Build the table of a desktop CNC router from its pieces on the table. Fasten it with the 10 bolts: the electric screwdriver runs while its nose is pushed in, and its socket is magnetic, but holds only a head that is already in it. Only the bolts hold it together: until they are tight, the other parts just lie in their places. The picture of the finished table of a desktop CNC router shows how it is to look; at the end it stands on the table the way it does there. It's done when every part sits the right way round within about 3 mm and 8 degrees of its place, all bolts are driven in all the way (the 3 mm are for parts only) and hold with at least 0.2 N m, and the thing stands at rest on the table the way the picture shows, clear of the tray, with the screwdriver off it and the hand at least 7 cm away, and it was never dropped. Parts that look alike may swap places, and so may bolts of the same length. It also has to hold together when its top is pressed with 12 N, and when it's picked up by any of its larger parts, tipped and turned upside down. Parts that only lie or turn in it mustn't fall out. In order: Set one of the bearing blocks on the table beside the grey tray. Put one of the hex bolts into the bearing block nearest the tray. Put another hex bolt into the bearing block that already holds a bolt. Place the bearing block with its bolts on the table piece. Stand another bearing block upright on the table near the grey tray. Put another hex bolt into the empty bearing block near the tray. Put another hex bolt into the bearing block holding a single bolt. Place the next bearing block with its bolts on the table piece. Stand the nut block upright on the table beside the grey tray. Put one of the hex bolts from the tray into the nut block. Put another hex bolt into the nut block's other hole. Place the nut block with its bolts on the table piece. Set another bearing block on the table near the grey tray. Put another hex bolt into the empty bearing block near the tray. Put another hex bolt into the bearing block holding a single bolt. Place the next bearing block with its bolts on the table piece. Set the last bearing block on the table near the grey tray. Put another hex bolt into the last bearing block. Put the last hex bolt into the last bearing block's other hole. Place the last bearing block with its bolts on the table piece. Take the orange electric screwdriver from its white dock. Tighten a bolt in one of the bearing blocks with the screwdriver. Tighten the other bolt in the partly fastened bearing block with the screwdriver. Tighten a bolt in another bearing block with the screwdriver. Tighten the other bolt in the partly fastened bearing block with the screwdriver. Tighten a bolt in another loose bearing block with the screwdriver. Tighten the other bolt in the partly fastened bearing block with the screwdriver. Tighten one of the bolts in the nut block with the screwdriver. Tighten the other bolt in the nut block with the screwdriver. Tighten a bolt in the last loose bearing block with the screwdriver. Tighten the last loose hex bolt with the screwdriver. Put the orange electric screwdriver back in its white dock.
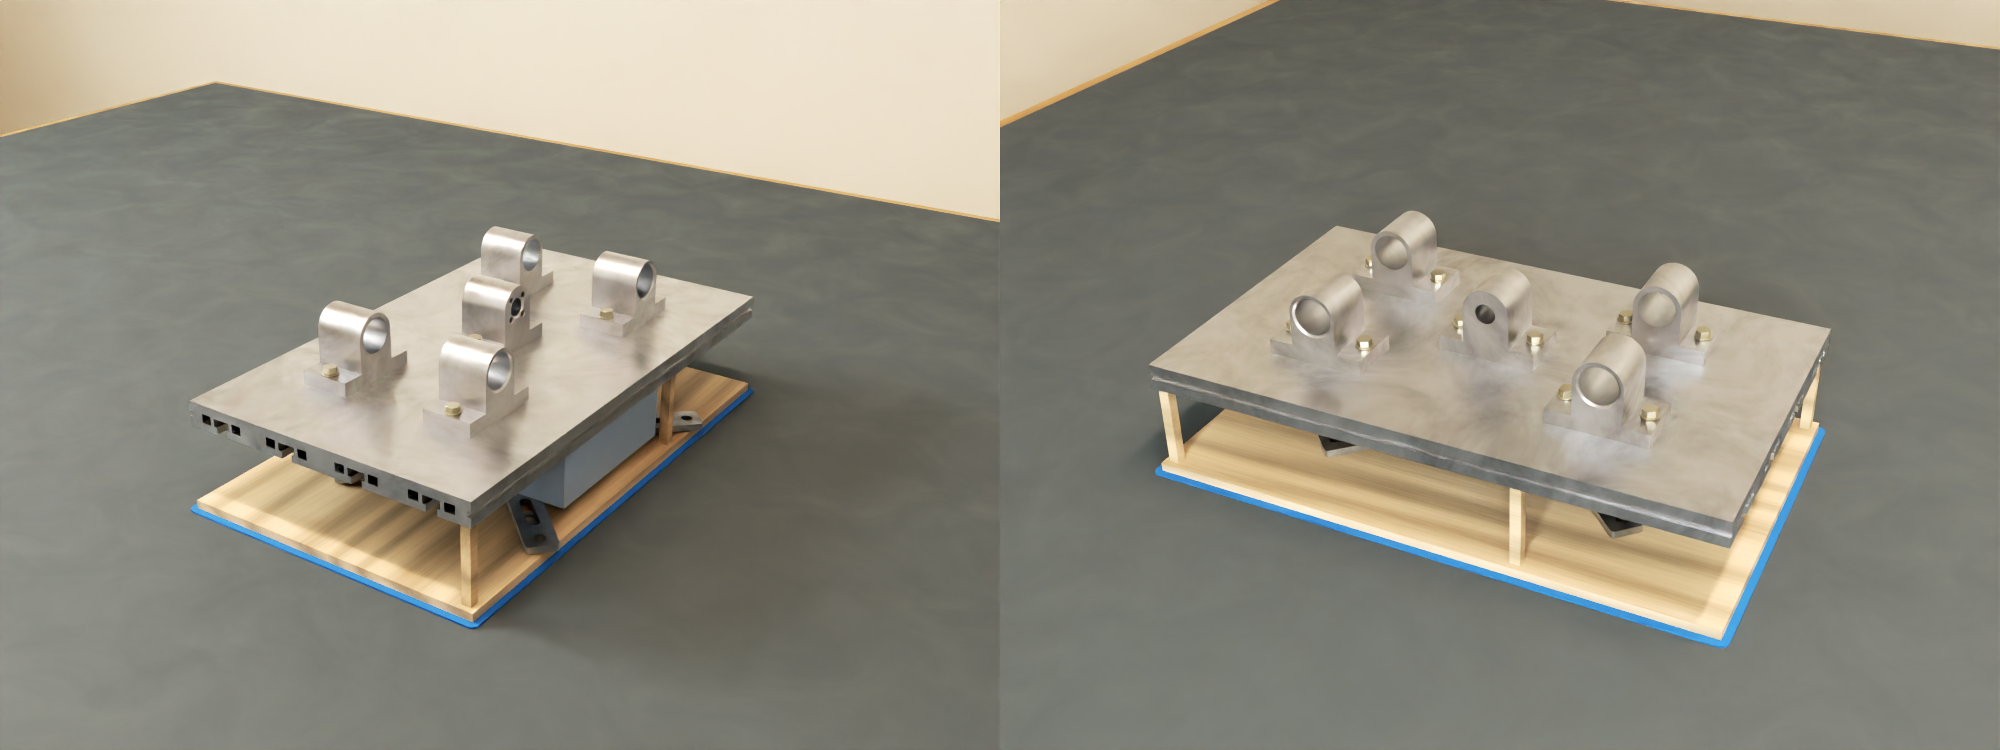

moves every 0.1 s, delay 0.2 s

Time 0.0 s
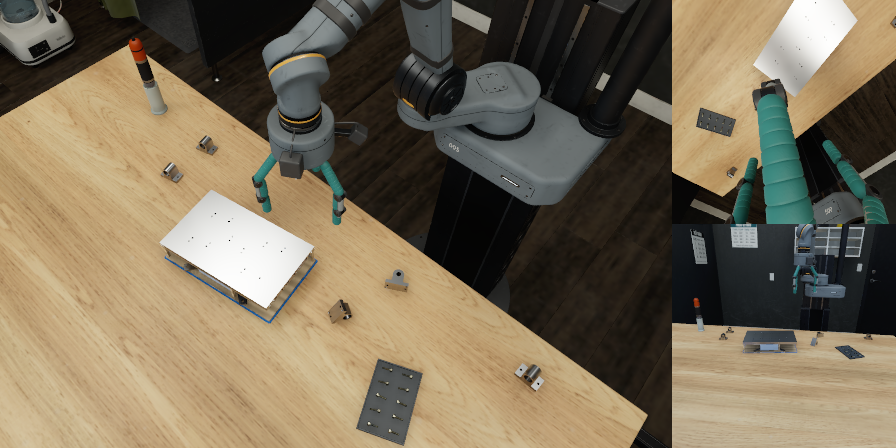C556 R486689394500600500427500569128e529594428

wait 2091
R500504500
R500510500e500510500
R500516500e501519501
R500522500e501524501
R500526500e500527500
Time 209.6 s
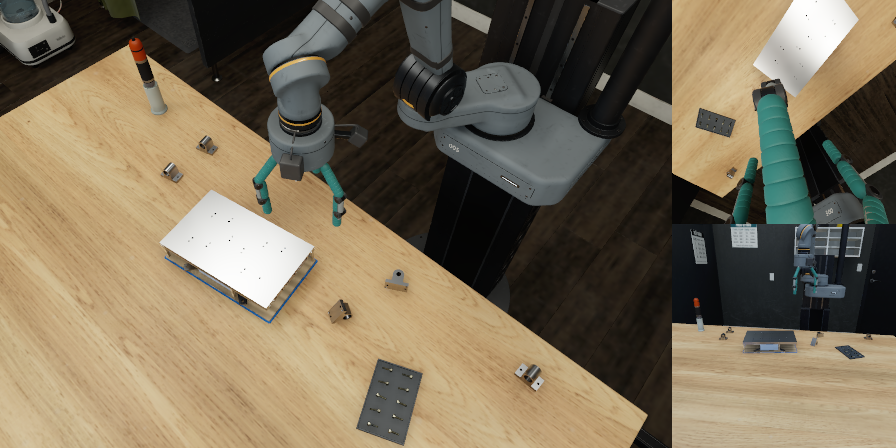C556 R486693394500600500427500569128e529598428

R500530500e500531500
R500532500e501536501
R500533500e503540501
R500532500e505543501
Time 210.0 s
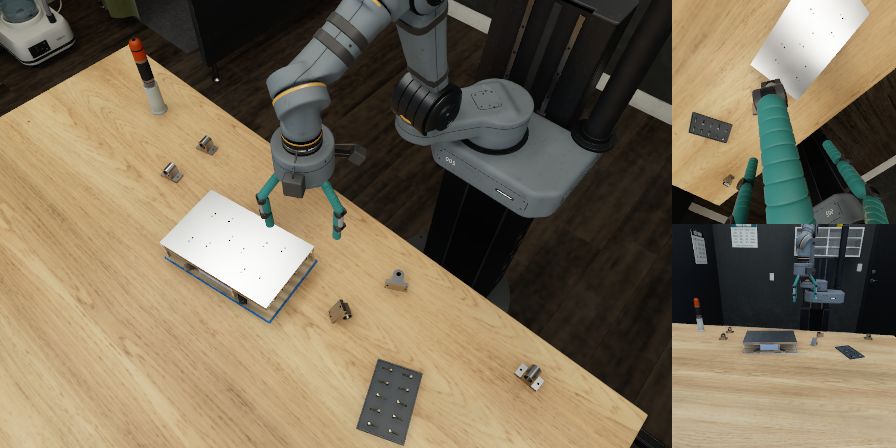C556 R486703394500600500427500569128e528606428

R500530500e507545502
R500526500e509544502
R499520500e511541502
R500514500e511536502
